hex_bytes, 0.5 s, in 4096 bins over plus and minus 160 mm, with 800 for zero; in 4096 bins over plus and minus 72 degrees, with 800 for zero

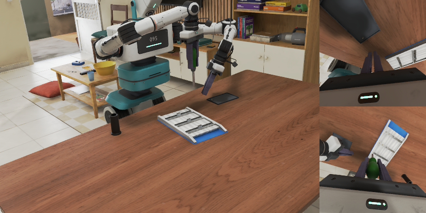R 123 463 1578, 1 100 0, -62 0 -79, 35. L 189 658 1724, -44 89 -9, 11 -4 -99, 8. Base. Camera 722, -3 39 92, 100 7 0

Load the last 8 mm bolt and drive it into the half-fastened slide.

800800800800800800FFF9186C67688BB824BA9E9F800800800
